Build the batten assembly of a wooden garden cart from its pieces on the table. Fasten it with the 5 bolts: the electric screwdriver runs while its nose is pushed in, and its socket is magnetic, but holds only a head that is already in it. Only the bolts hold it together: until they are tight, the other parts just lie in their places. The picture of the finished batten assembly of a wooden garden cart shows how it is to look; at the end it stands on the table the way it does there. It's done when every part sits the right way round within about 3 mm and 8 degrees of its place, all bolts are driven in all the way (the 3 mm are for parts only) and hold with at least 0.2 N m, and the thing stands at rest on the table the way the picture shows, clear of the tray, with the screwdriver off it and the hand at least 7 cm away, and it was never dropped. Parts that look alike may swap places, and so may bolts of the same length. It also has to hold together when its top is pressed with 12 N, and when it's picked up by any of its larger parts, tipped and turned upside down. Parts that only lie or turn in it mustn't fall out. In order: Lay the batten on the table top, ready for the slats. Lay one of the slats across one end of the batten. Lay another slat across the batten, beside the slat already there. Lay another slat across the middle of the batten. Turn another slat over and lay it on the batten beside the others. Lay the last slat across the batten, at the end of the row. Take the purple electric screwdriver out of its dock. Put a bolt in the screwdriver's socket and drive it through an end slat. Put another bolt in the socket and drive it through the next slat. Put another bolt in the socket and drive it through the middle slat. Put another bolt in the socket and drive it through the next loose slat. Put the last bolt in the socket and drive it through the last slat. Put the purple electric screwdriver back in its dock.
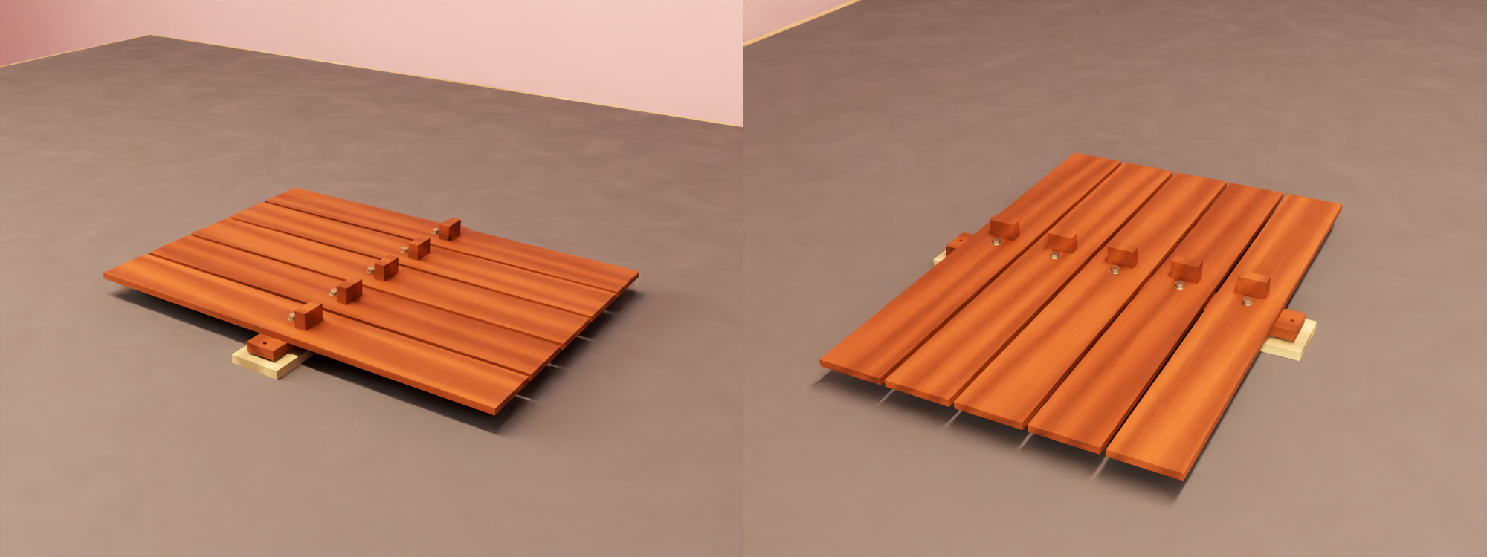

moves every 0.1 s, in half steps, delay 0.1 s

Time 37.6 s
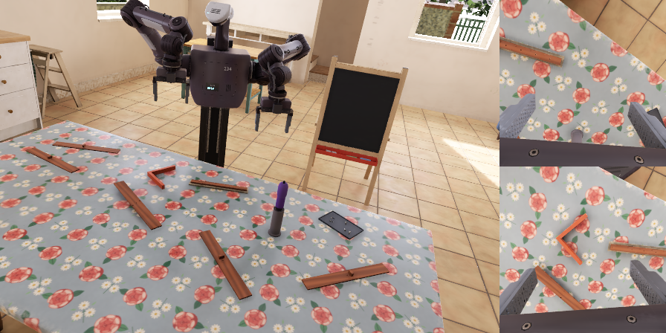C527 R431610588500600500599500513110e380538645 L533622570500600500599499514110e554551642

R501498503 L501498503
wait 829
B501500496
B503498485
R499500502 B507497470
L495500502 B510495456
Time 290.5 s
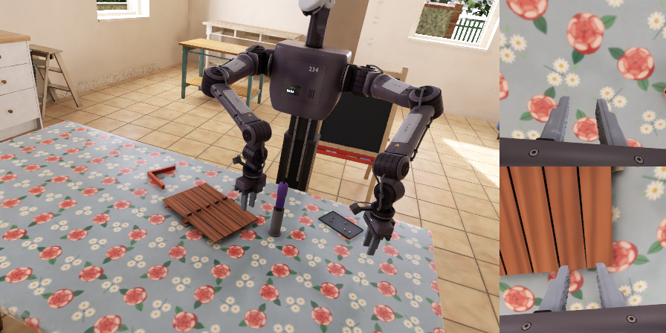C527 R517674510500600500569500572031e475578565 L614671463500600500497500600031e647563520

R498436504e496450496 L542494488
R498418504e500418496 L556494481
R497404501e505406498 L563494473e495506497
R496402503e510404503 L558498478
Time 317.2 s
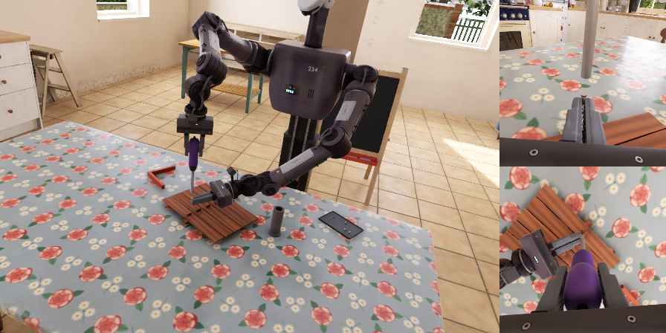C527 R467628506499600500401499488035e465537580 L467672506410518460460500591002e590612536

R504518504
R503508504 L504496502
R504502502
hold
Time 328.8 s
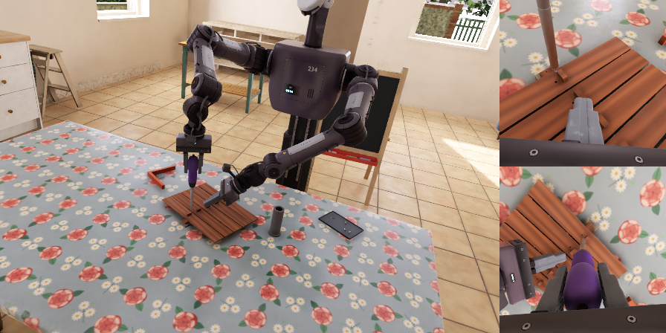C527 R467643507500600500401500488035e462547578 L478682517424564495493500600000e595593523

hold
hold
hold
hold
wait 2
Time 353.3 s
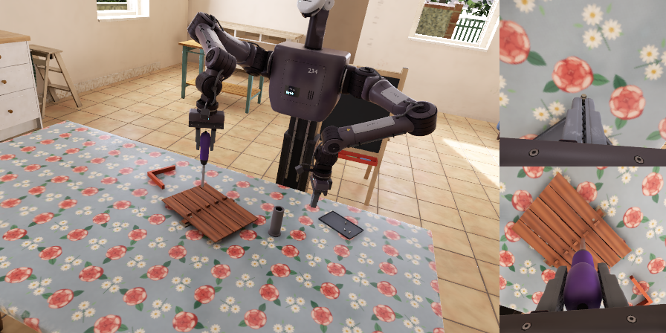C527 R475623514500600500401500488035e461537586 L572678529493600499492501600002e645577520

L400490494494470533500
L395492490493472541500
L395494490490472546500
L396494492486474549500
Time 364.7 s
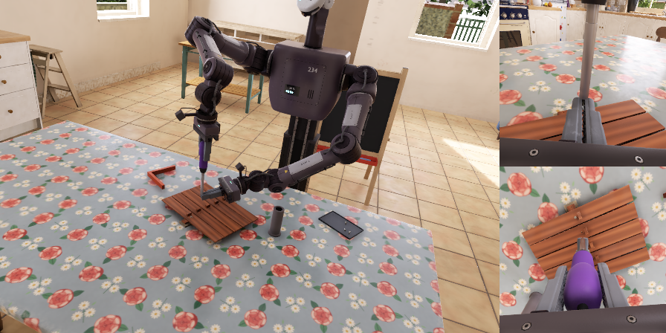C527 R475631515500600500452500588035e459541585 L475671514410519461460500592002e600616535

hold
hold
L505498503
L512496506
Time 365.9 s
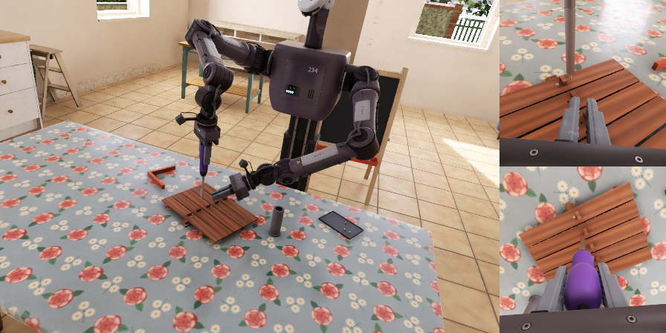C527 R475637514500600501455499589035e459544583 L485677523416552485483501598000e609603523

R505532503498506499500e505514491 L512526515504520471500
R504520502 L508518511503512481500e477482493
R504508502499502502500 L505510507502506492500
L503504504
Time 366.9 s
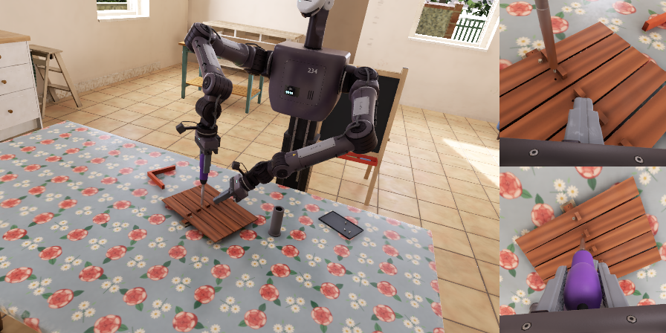C527 R476643514500600500458500591035e459546582 L486682525424564495493500600000e605599522

hold
hold
hold
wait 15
R501502503
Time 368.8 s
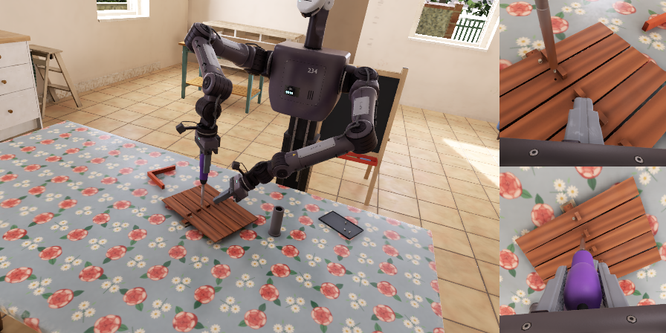C527 R476643514500600500458500591035e459546582 L486682525424564495493500600000e605599522

R497514501 L502504501
R496520500 L502510501
R498518499 L502514501
R503514499 L502514501
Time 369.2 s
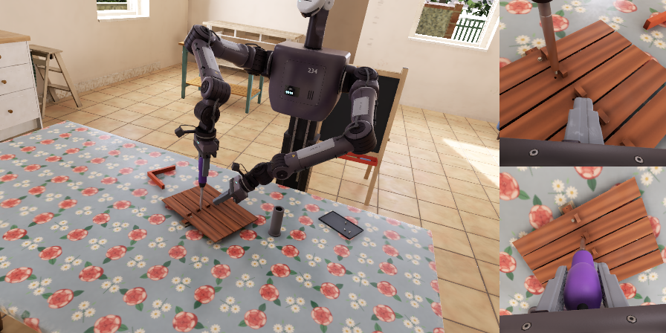C527 R475647514500600500458500591035e459548582 L486684525424564495493500600000e604600522

R504508500 L504512502
R504502502 L504506500500500500500
R504500502 L502502501
R503500504
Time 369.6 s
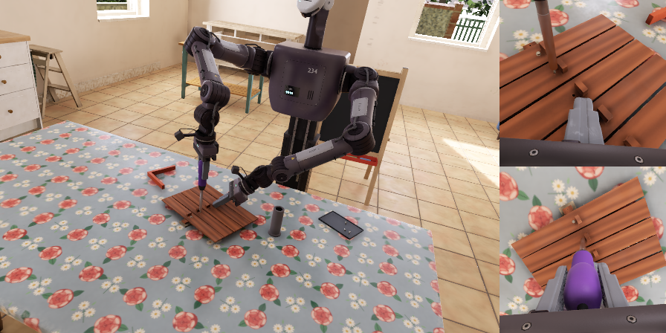C527 R475649514500600500458500591035e459549581 L486686525424564495493500600000e604601523

L502500501
hold
hold
L504500502
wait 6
R502500501
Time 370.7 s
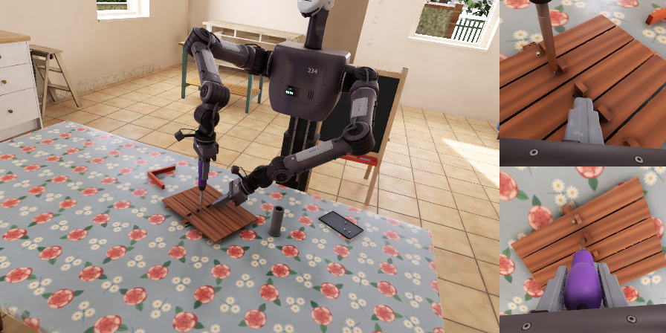C527 R475649514500600500458500591035e459549581 L486686525424564495493500600000e604601523

R502504501
R504506502
R504508502
R502508501
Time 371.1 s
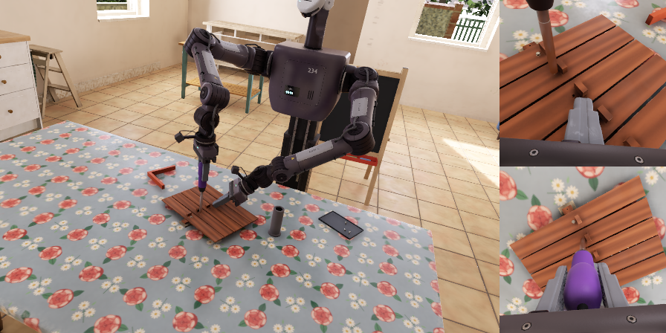C527 R475651514500600500458500591035e459550580 L486686525424564495493500600000e604601523

R502508501
R502508501
hold
hold
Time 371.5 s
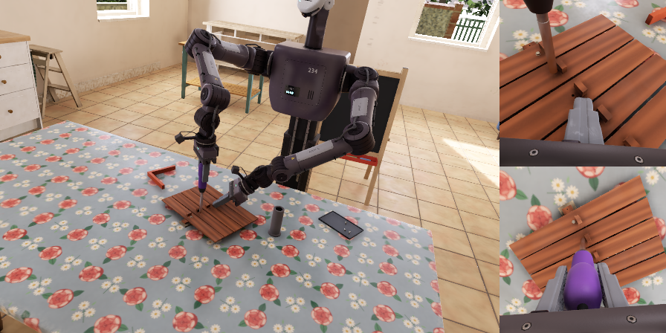C527 R475651514500600501458499591035e459551580 L486686525424564495493500600000e604601523

hold
R501506503
hold
R501508503
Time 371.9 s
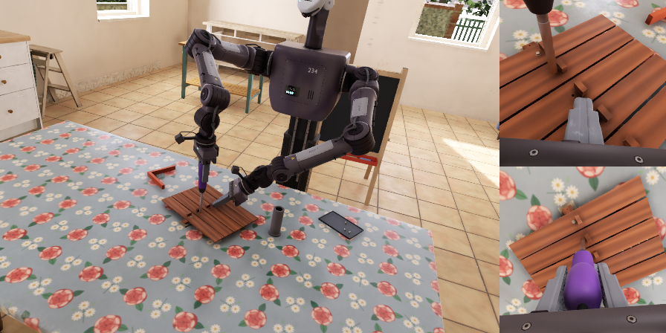C527 R475651514500600501458499591035e459551580 L486686525424564495493500600000e604601523

hold
hold
hold
hold
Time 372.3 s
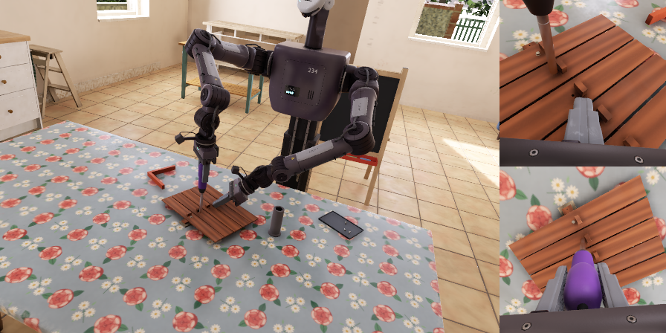C527 R475652514500600501458499591035e459551580 L486686525424564495493500600000e604601523

hold
hold
R501506503
hold
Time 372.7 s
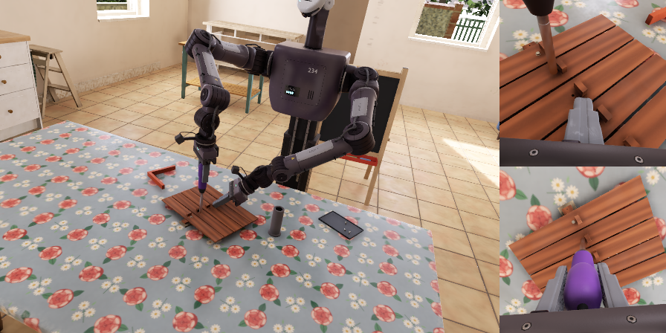C527 R475652514500600501458499591035e459551580 L486686525424564495493500600000e604601523

R501508503
hold
hold
hold
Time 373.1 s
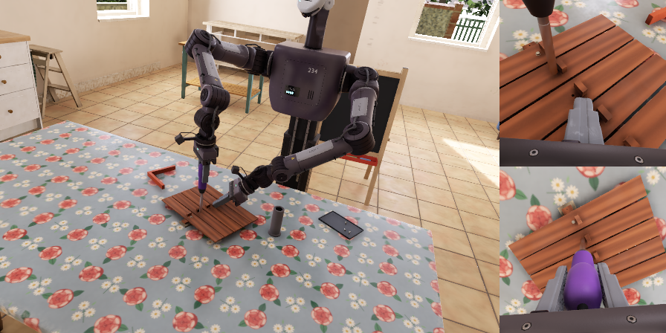C527 R475652514500600500458499591035e459551580 L486686525424564495493500600000e604601523

hold
R501508503
hold
hold
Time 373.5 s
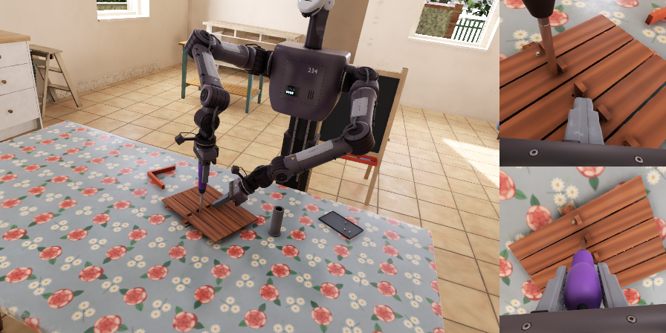C527 R475652514500600500458499591035e459551580 L486686525424564495493500600000e604601523

hold
hold
hold
hold
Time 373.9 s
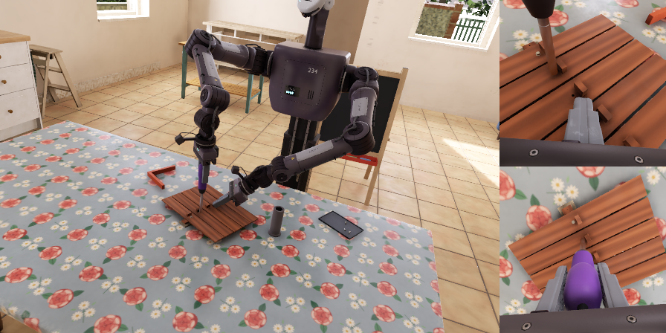C527 R475652514500600500458499591035e459551580 L486686525424564495493500600000e604601523

hold
hold
R501508503
hold
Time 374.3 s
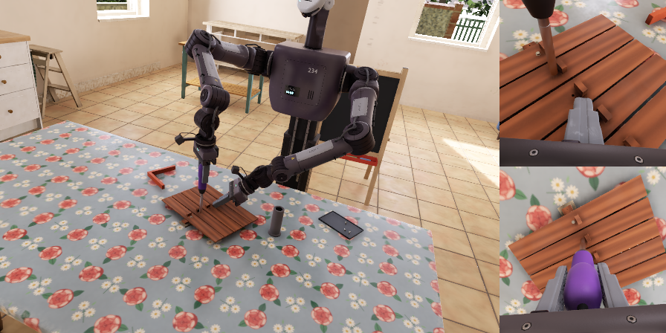C527 R475652514500600500458499591035e459551580 L486686525424564495493500600000e604601523

R502508501
hold
hold
hold
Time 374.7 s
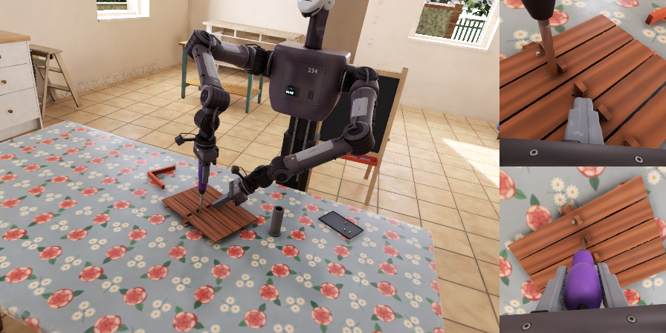C527 R475653514500600501458499591035e460551579 L486686525424564495493500600000e604601523

hold
hold
hold
hold
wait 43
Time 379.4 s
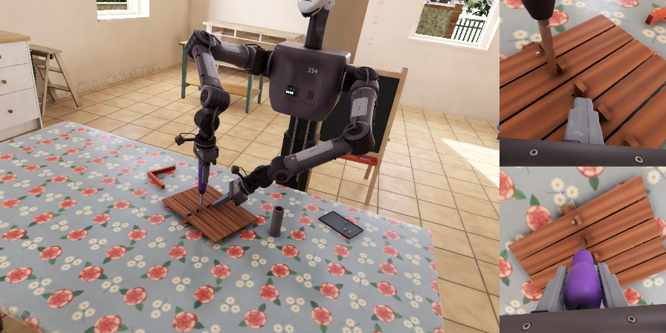C527 R475653514500600501458499591035e460551579 L486686525424564495493500600000e604601523

hold
hold
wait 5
R501502503
R501494503
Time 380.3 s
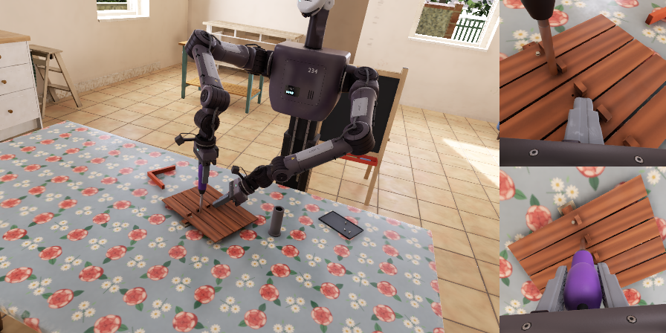C527 R475652514500600501458499591035e459551579 L486686525424564495493500600000e604601523

R502480505
R504462506
R508438511 L508496502
R513426518 L518488505
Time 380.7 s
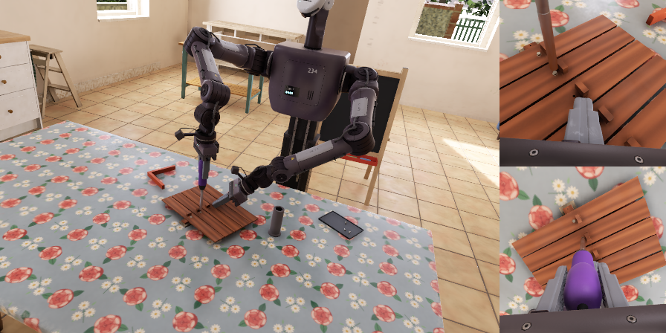C527 R476643515500600500458500591035e458547582 L487686525424565495493500600000e604601523

R521422524 L530476506499500497500
R527426527e502462519 L547468508500500496514
R526432524 L567470514501500489506
R521442520 L584476520501500480500
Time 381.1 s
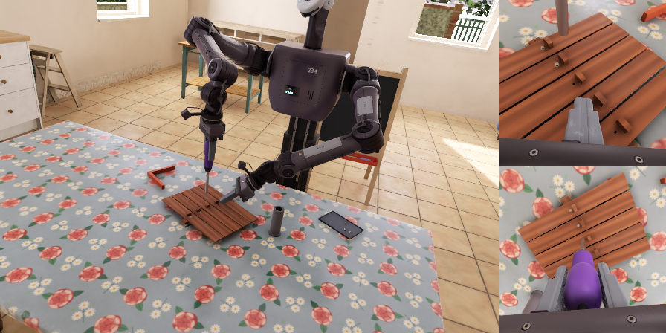C527 R480629520500600500458500591035e457539588 L497681527427568495493500600000e613595519

R517458515 L596486528503500468500
R512474511e508482502 L600498533503500459500
R505486507 L603504532503498454500
L603506532504494453506e491462491
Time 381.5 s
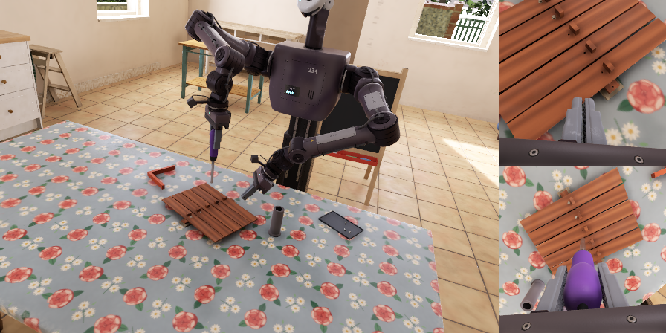C527 R482622522500600500458500591035e458535590 L521679534453588496491500600002e620586516

L604508530506486452500
L606510525509478451500
L607506518510468454500
L607504514510458458503
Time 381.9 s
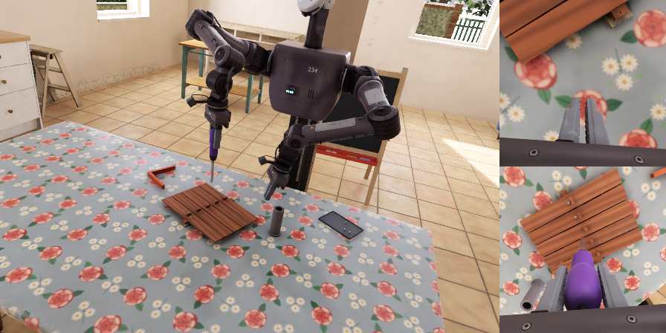C527 R482623522500600500458500591035e458535590 L542681538482598496475499597006e617582515

L605502506509454469500
L604502499508452479500e549494500
L605504492505452489500
L601504486503452495500
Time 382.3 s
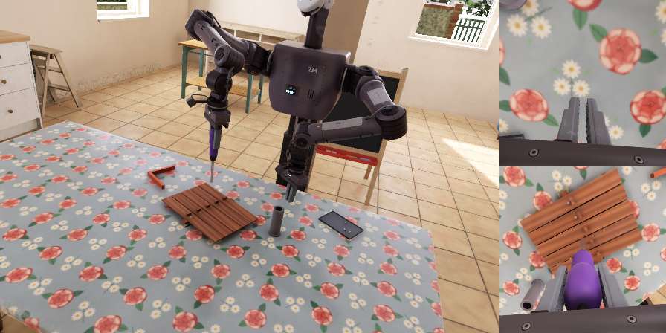C527 R482623522500600500458500591035e458535590 L567681538499600500439500579008e628581516

L598502480502452496500
L593500475501454498500
L591500470500454500500
L591500466500454500500
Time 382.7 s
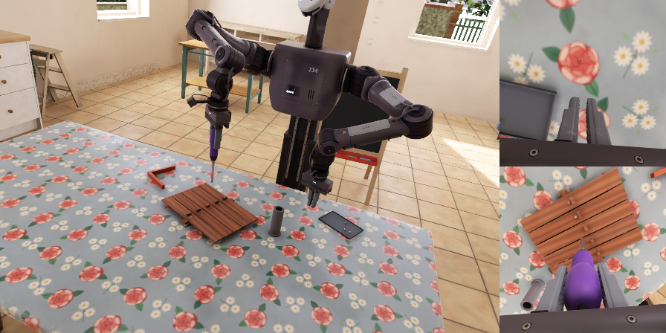C527 R483623522500600500458500591035e458535590 L589682531500600500414500551008e651579523

L590500460500456500500
L587500457500456500500
L577500458498460499500
L567500465498466499500
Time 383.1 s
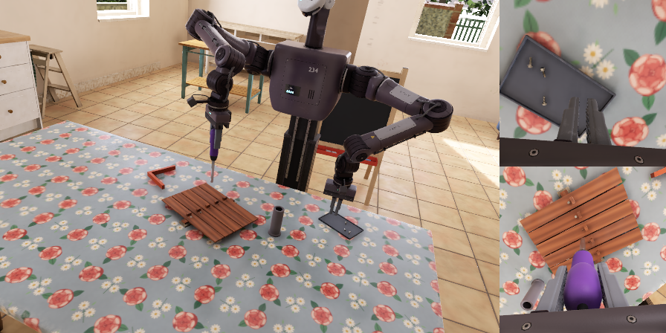C527 R483622522500600500458500591035e458535590 L607682522500600500402500522008e669576535

L551498474501474498500
L531498482501484498500
L513498491500492500500
L505498498
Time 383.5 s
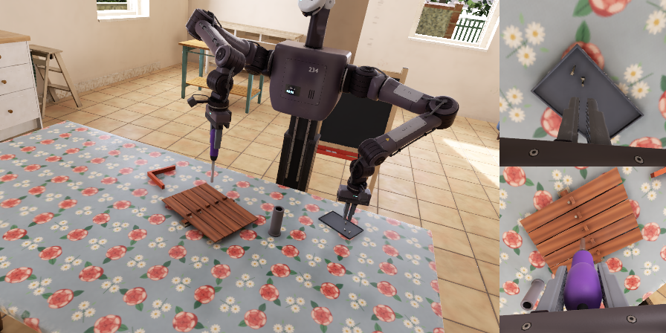C527 R483623522500600500458500591035e458535590 L613682518500600501401500510008e673575539

hold
hold
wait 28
L499500502
L497508501
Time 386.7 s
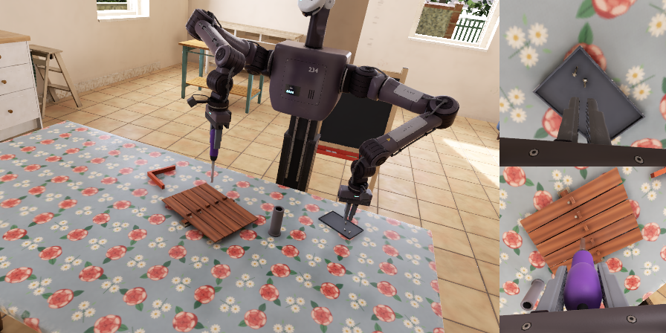C527 R483623522500600500458500591035e458535590 L613682518500600501401500511008e673575539

L496518498e486502484
L498528495
L499534493
L499534497
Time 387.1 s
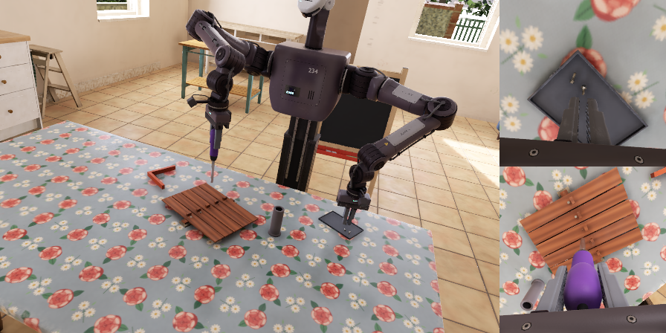C527 R483622522500600500458500591035e458535590 L613689517500600501401500511008e670576536

L500526500
L500516504
L500506504
hold
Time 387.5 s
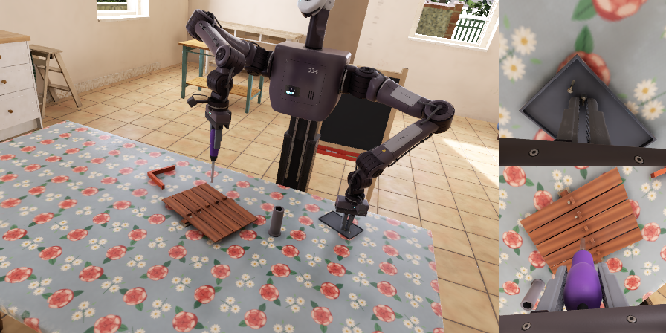C527 R483622522500600500458500591035e458535590 L613692517500600501401500511008e669578535

hold
L501500503500500500492
hold
hold
hold
